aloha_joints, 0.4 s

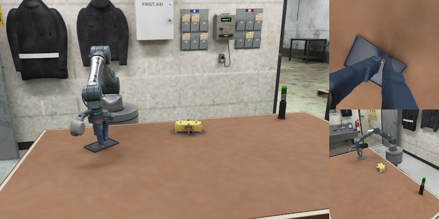R joints -26 48 70 4 66 121, 620 303 36, -10 3 -99, 99 -11 -10, 8. Torso joints 17. Base. Camera 1638 1038 550, -89 -35 -28, -36 93 -2
[-0.451, 0.838, 1.216, 0.072, 1.159, 2.105, 0.09, 0.017, 0.000, 0.000, 0.000]

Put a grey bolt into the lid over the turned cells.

[-0.313, 0.948, 1.085, 0.520, 1.392, 1.619, 0.18, 0.017, 0.000, 0.000, 0.000]
